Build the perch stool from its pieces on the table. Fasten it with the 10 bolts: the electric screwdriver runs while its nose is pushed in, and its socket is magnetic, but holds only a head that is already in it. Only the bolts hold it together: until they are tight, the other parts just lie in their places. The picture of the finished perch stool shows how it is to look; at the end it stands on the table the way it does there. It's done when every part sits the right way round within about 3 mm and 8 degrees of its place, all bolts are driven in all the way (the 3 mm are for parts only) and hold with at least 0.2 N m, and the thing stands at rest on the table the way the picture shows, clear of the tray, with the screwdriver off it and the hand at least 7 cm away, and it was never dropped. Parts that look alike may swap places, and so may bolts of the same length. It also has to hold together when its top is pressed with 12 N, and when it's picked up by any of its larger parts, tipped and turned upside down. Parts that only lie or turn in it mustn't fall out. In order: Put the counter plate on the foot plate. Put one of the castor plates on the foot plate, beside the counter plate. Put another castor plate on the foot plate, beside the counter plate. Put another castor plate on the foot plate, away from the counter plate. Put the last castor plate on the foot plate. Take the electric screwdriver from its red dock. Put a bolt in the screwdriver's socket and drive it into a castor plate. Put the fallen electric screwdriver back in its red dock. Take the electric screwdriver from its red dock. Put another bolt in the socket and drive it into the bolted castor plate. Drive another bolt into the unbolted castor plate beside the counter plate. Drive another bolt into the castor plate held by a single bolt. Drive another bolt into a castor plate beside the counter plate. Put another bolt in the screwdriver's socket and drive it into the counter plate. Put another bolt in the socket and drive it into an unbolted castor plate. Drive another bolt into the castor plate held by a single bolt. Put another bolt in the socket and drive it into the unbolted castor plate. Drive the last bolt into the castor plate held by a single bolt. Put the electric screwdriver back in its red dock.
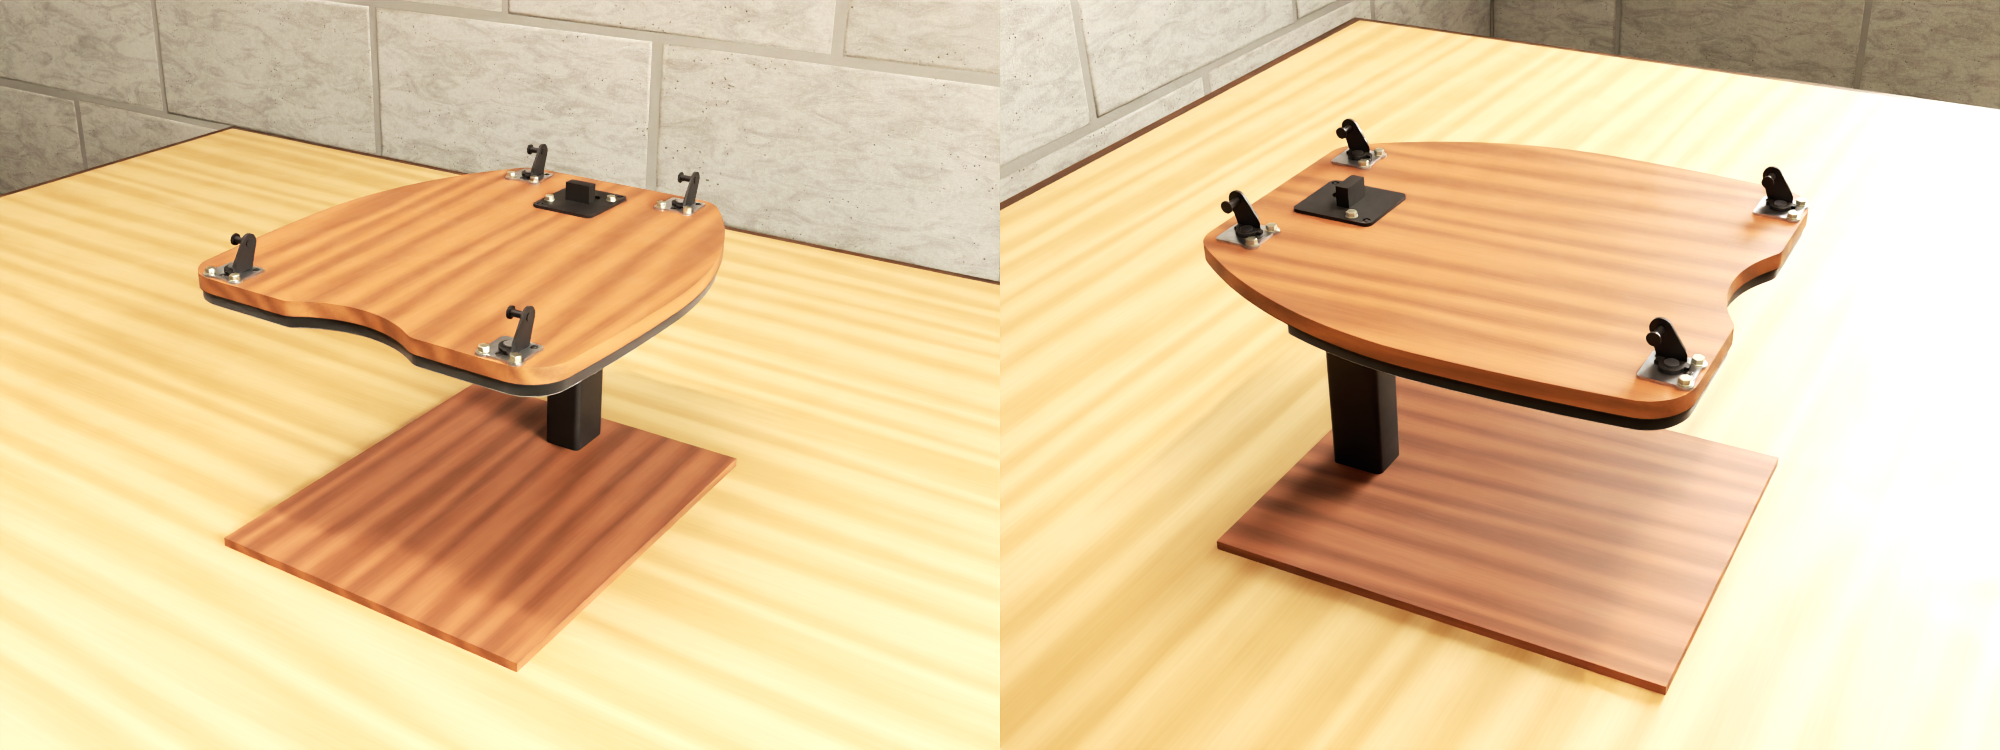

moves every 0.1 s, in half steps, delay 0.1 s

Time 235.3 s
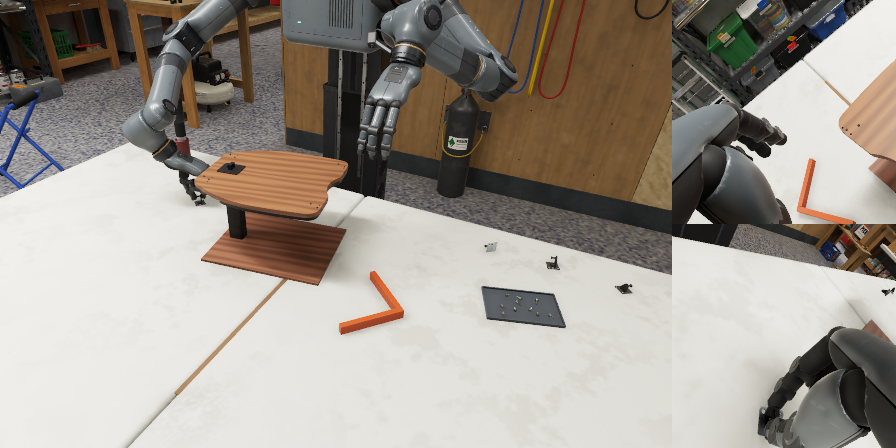C532 R408652528500600501600500508000t516534623i524557625m506544570r487540562e390569602 L519580460499600501546500589096t517513622i529394623m506393625r482393621e592571535

Rm500500497
Rm500500497r500501498
Rr500501498
Rm500501498
Rr500501499
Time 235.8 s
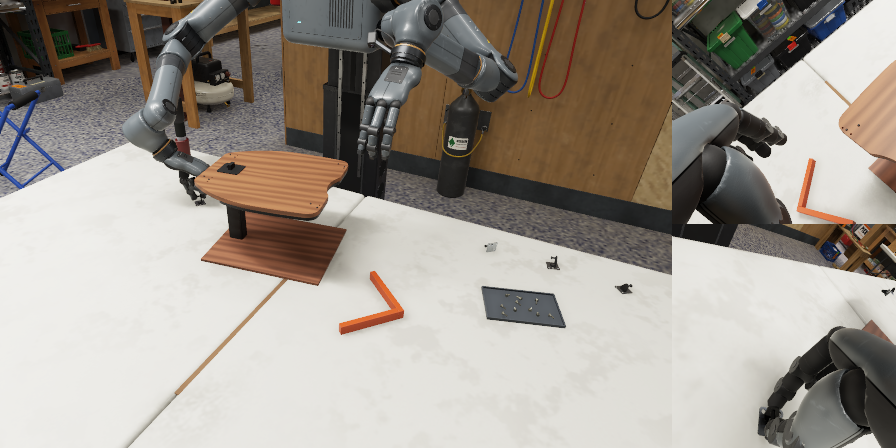C532 R408652528500600501600500508000t516534623i524557625m506544566r487541558e390569602 L519580460499600501546500589096t517513622i529394623m506393625r482393621e592571535

R500498500
R500482500
R498462498500496500500e486480502
R501446490500488500500
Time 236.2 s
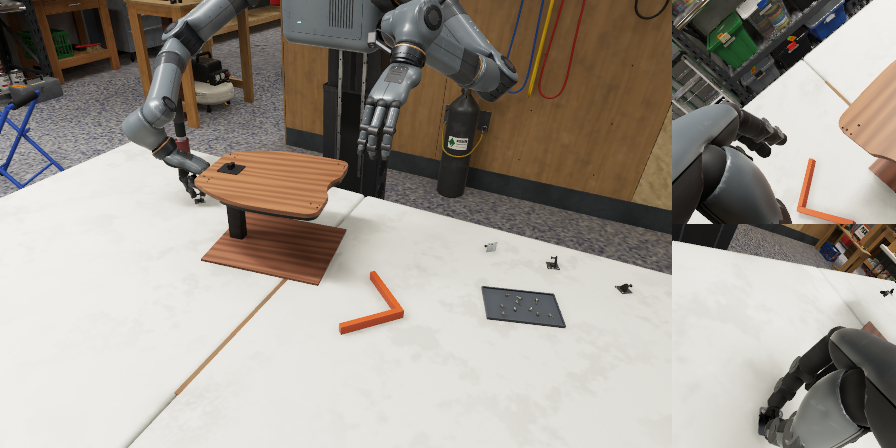C532 R408648528500600501600500509000t516535623i524557625m506545565r487542558e388567602 L518580460499600501546500589096t517513622i529394623m506393625r482393621e592571535

R504432484500480500500t502507498
R507420479500476500500
R509414475500474500500
R509412477500474500500
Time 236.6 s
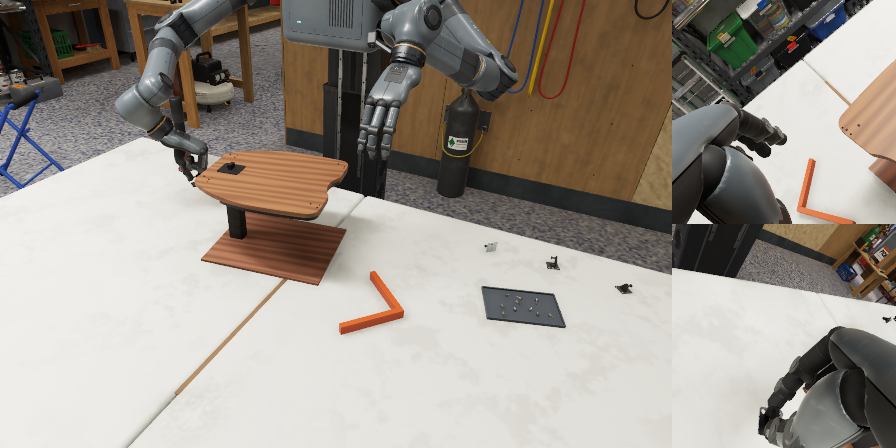C532 R409631523499600500597501526000t516535623i524557625m506545565r487542558e386561598 L518580460499600501546500589096t517513622i529394623m506393625r482393621e592571535

R509410477500476500500
R509410477502476500500
R511410475502476500500e497462459
R513412473500476500500
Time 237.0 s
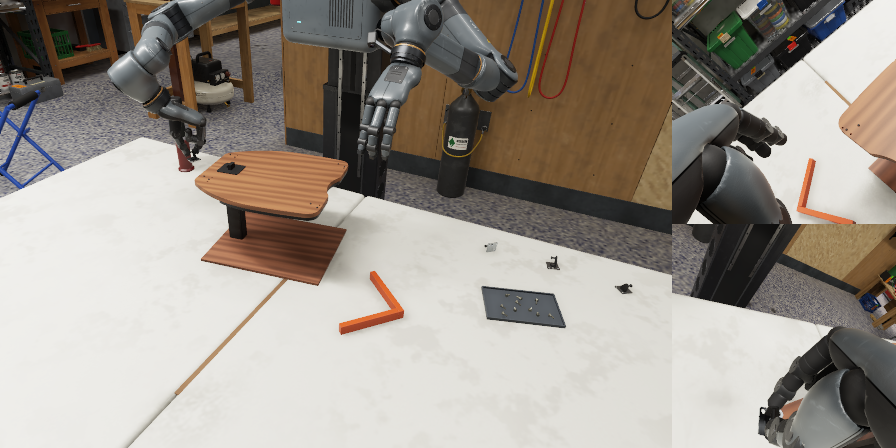C532 R411610518499600500590501544000t516535623i524557625m506545565r487542558e385553590 L518580460499600501546500589096t517513622i529394623m506393625r482393621e592571535

R518416472500476498500e504456454
R528430473502476498500e506452450
R539444475502476500500e510452451
R551468476500476500500e518464452
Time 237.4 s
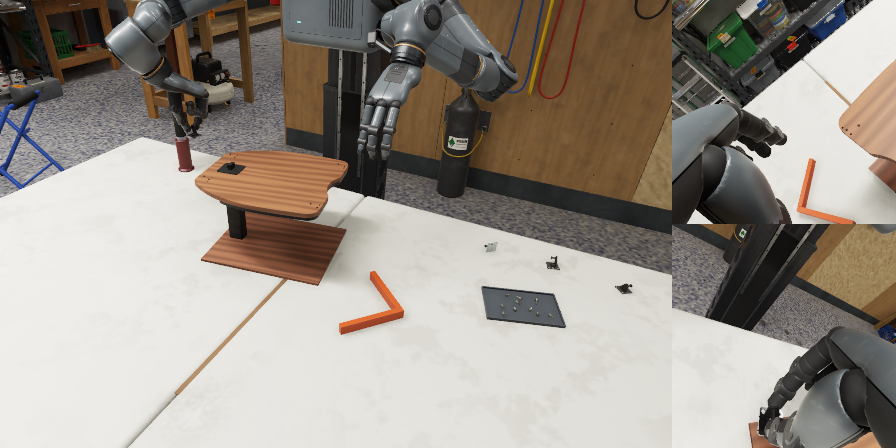C532 R417595513499600500580500560000t516535623i524557625m506545565r487542558e386543580 L518580460499600501546500589096t517513622i529394623m506393625r482393621e592571535

R562486475500476500500e524470451
R566498474500476500500e531476447
R566500472500474500500
R558502473500474500500
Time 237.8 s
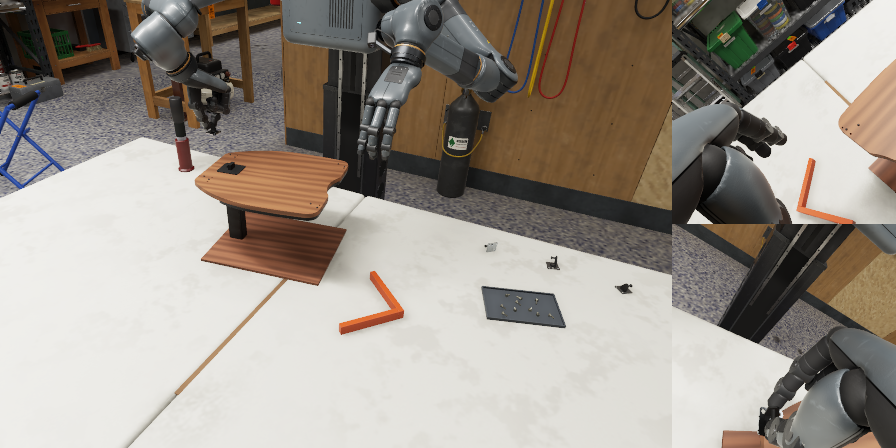C532 R431593507499600500567500574000t516535623i524557625m506545565r487542558e393539568 L518580460499600501546500589096t517513622i529394623m506393625r482393621e592571535

R547504476500478500500t503507498e542488457
R535508480498482500500
R522512489498486500500e523488477
R511510495t502507498
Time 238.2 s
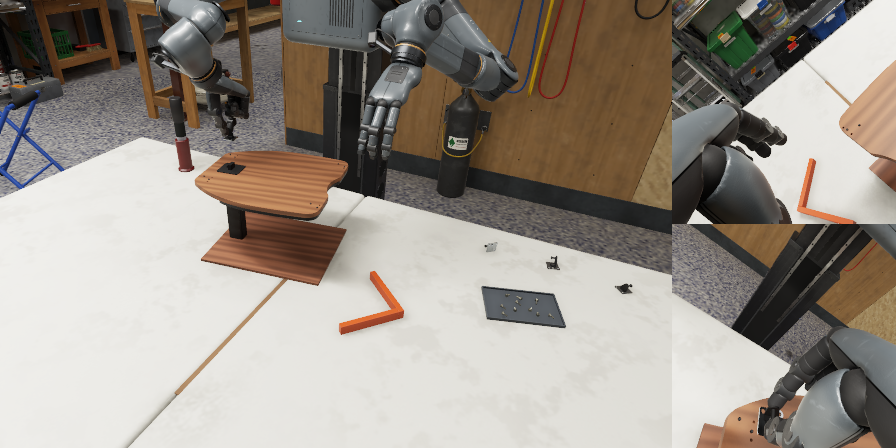C532 R439595502499600500556500583000t517535623i524557625m506545565r487542558e401537561 L519580460499600501546500589096t517513622i529394623m506393625r482393621e592571536

hold
hold
hold
hold
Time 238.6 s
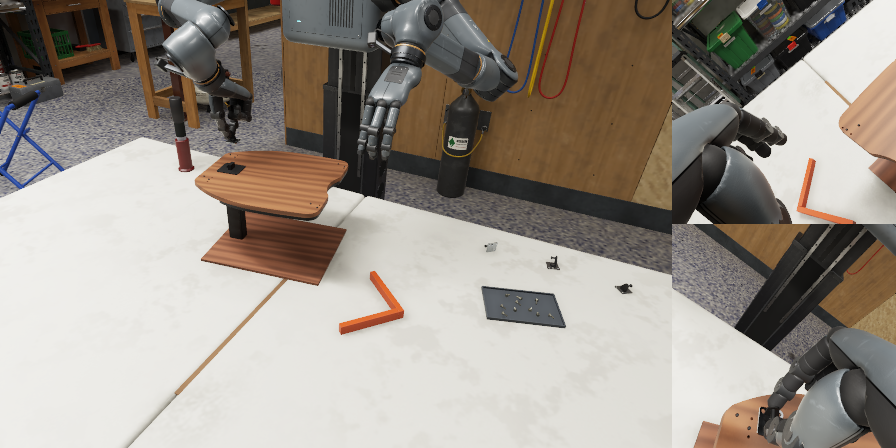C532 R440595502499600500555500583000t517535623i524557625m506545565r487542558e402536560 L518580460499600501546500589096t517513622i529394623m506393625r482393621e592571536

hold
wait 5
R492508503500502500500
R481518504500506500500
R477524505500510500500
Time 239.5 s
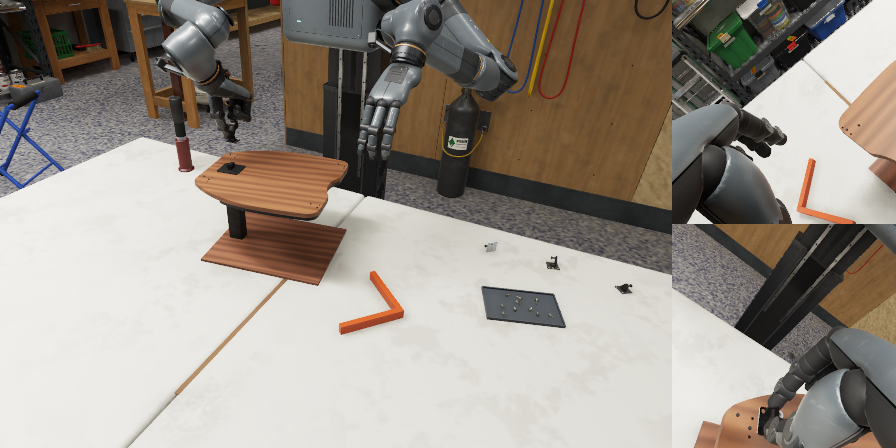C532 R438597502499600500556501583000t517535623i524557625m506545565r487542558e401537561 L519580460499600501546500589096t517513622i529394623m506393625r482393621e592571536

R479526507498510502500
R489524507498510502500t501507498
R501518504500510500500
R508514503500506500500
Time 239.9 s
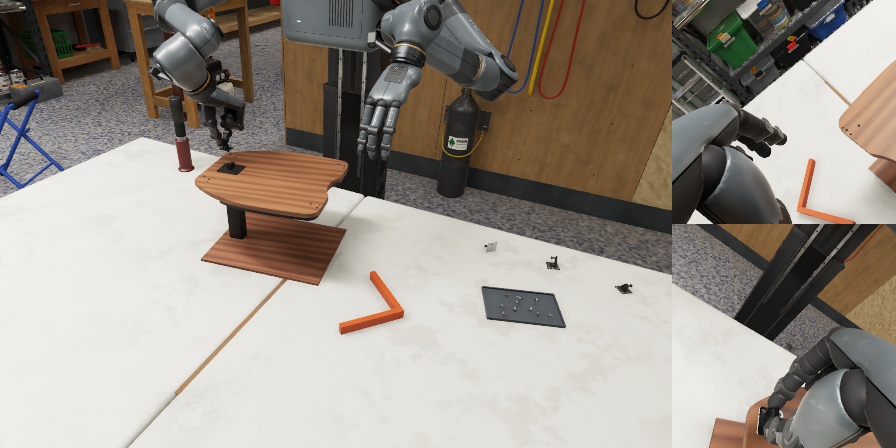C532 R435602503499600499563502578000t517535623i524557625m506545565r487542558e398540564 L518580460499600501546500589096t517513622i529394623m506393625r482393621e592571536

R508510501
R506506501t502507498
hold
R502502502
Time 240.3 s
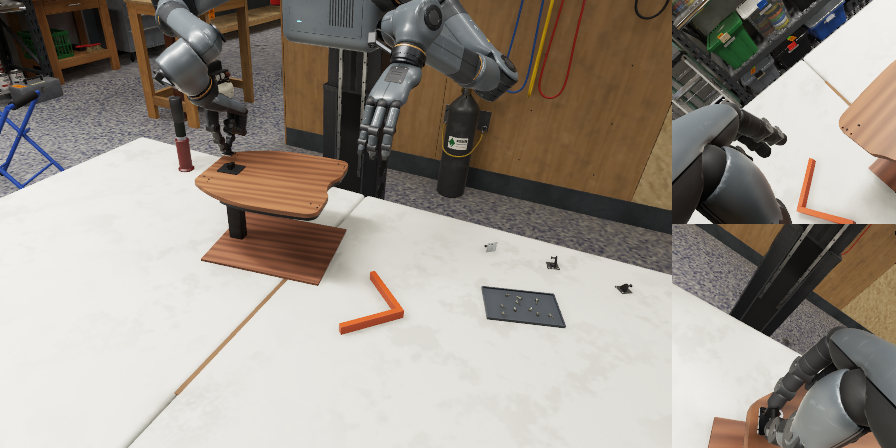C532 R437604504498600499564502577000t516535623i524557625m506545565r487542558e399540564 L519580460499600501546500589096t517513622i529394623m506393625r482393621e592571536

hold
hold
R500500500
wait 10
R502502502500502500500
hold
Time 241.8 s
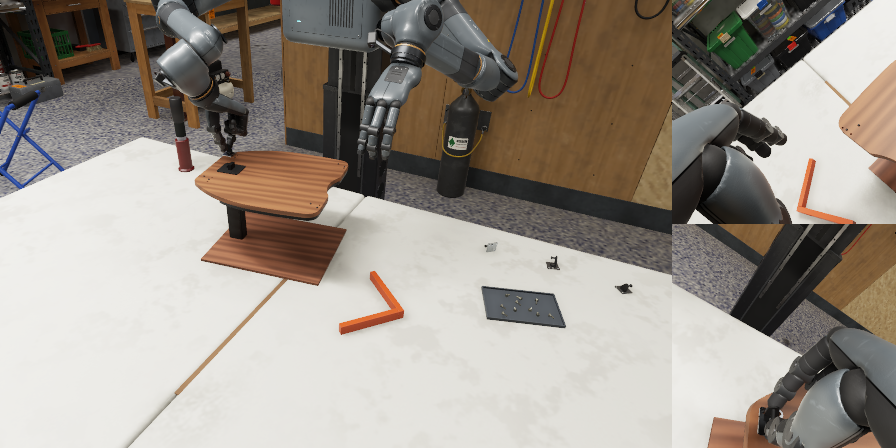C532 R437604504498600499564502577000t516535623i524557625m506545565r487542558e399541564 L519580460499600501546500589096t517513622i529394623m506393625r482393621e592571536

R502502502
Rt503507498
R502502500
R502502500
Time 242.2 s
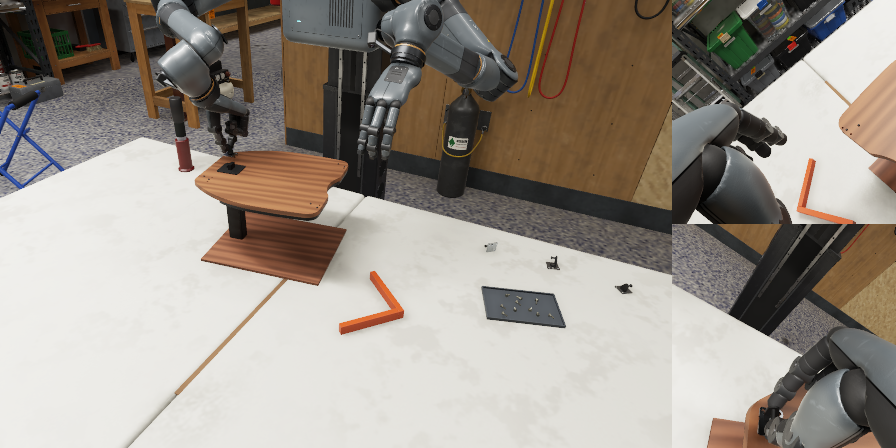C532 R437605504498600499565502576000t517535623i524557625m506545565r487542558e399541564 L519580460499600501546500589096t517513622i529394623m506393625r482393621e592571536

R502504502t502507498
R502504502
R502504500
hold
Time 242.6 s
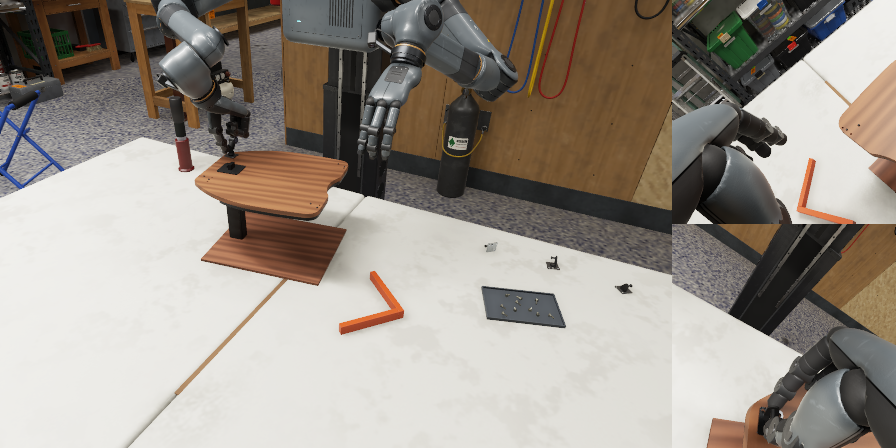C532 R438606504498600499565502576000t517535623i524557625m506545565r487542558e399541564 L519580460499600501546500589096t517513622i529394623m506393625r482393621e592571536

R500502502
R500504502
hold
R500498500
